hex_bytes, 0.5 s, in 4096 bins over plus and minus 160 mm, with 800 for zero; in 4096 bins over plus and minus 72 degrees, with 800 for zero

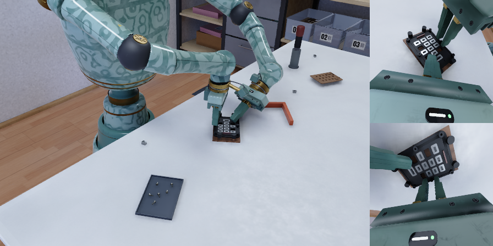R 106 648 991, -3 100 1, -28 0 -96, 16. L 173 656 1016, -64 58 -51, -62 0 79, 0. Base. Camera 1446, 0 55 83, 100 0 0

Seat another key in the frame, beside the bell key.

7EE80A85A800800800DA5800800800800800800FFF800800800
